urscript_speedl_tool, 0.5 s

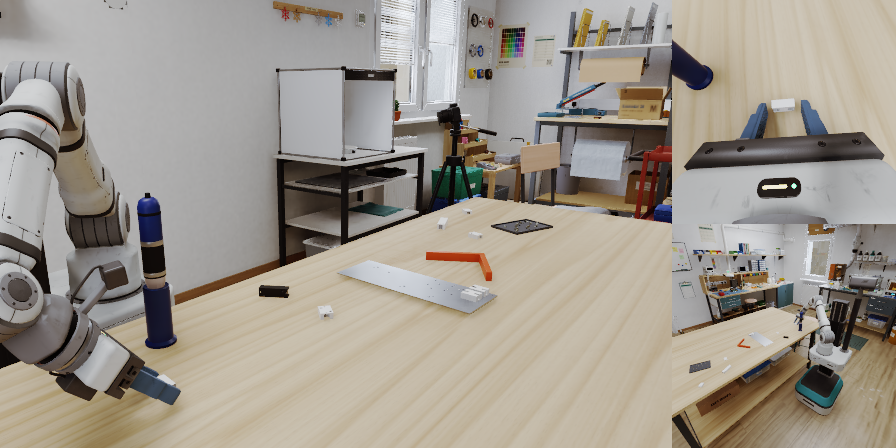R -227 365 587, 50 71 50, 71 0 -70, 47. Base. Camera 1147, 0 25 97, 100 0 0

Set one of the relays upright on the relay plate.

speedl(in_tool([-0.001, 0.000, 0.000, 0.00, 0.00, 0.00]), a=5)
rq_move(166)
set_base([0.000, 0.000, 0.000])
